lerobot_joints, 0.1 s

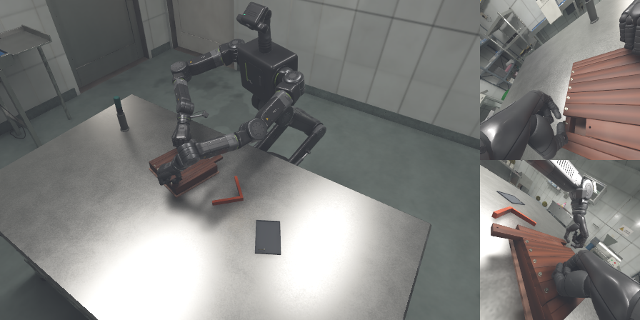R joints 82 24 -88 92 46 -32 35, 572 75 37, 22 28 -93, 60 71 36, 0, tips 34 68 98, 21 43 63, 5 40 64, -10 38 59, -22 37 55. L joints 82 18 -39 32 69 -71 -48, 722 222 53, 1 0 -100, -67 74 0, 0, tips 18 -35 107, 19 -58 108, 6 -44 74, -10 -40 66, -22 -39 59. Torso joints 189. Base. Camera 1042 1152 1059, -43 -59 -68, -81 59 1
{"right_j1.pos": 81.9, "right_j2.pos": 23.8, "right_j3.pos": -88.3, "right_j4.pos": 91.6, "right_j5.pos": 45.7, "right_j6.pos": -31.9, "right_j7.pos": 35.4, "right_grip.pos": 0, "right_thumb_x.pos": 34.0, "right_thumb_y.pos": 67.9, "right_thumb_z.pos": 98.1, "right_index_x.pos": 20.7, "right_index_y.pos": 42.6, "right_index_z.pos": 63.3, "right_middle_x.pos": 5.0, "right_middle_y.pos": 40.1, "right_middle_z.pos": 64.2, "right_ring_x.pos": -10.1, "right_ring_y.pos": 37.8, "right_ring_z.pos": 58.8, "right_little_x.pos": -21.9, "right_little_y.pos": 37.5, "right_little_z.pos": 54.6, "left_j1.pos": 81.8, "left_j2.pos": 18.1, "left_j3.pos": -39.3, "left_j4.pos": 32.2, "left_j5.pos": 69.4, "left_j6.pos": -70.9, "left_j7.pos": -47.5, "left_grip.pos": 0, "left_thumb_x.pos": 17.6, "left_thumb_y.pos": -35.4, "left_thumb_z.pos": 106.8, "left_index_x.pos": 18.5, "left_index_y.pos": -58.1, "left_index_z.pos": 107.5, "left_middle_x.pos": 6.2, "left_middle_y.pos": -43.6, "left_middle_z.pos": 74.2, "left_ring_x.pos": -10.1, "left_ring_y.pos": -40.4, "left_ring_z.pos": 65.8, "left_little_x.pos": -21.6, "left_little_y.pos": -39.2, "left_little_z.pos": 59.1, "t1.pos": 189.2, "forward.pos": 0.0, "left.pos": 0.0, "turn_left.pos": 0.0}

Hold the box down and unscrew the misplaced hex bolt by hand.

{"right_j1.pos": 80.5, "right_j2.pos": 23.4, "right_j3.pos": -88.8, "right_j4.pos": 90.8, "right_j5.pos": 43.6, "right_j6.pos": -32.0, "right_j7.pos": 35.7, "right_grip.pos": 0, "right_thumb_x.pos": 32.1, "right_thumb_y.pos": 56.9, "right_thumb_z.pos": 107.2, "right_index_x.pos": 20.8, "right_index_y.pos": 41.9, "right_index_z.pos": 63.8, "right_middle_x.pos": 5.0, "right_middle_y.pos": 40.1, "right_middle_z.pos": 64.0, "right_ring_x.pos": -10.2, "right_ring_y.pos": 37.8, "right_ring_z.pos": 59.3, "right_little_x.pos": -21.6, "right_little_y.pos": 37.4, "right_little_z.pos": 54.5, "left_j1.pos": 81.9, "left_j2.pos": 17.8, "left_j3.pos": -39.2, "left_j4.pos": 31.3, "left_j5.pos": 69.4, "left_j6.pos": -70.6, "left_j7.pos": -48.1, "left_grip.pos": 0, "left_thumb_x.pos": 17.6, "left_thumb_y.pos": -35.5, "left_thumb_z.pos": 106.8, "left_index_x.pos": 18.2, "left_index_y.pos": -58.1, "left_index_z.pos": 107.9, "left_middle_x.pos": 6.1, "left_middle_y.pos": -43.7, "left_middle_z.pos": 73.8, "left_ring_x.pos": -10.1, "left_ring_y.pos": -40.5, "left_ring_z.pos": 66.1, "left_little_x.pos": -21.4, "left_little_y.pos": -39.3, "left_little_z.pos": 59.2, "t1.pos": 188.4, "forward.pos": 0.0, "left.pos": 0.0, "turn_left.pos": 0.0}
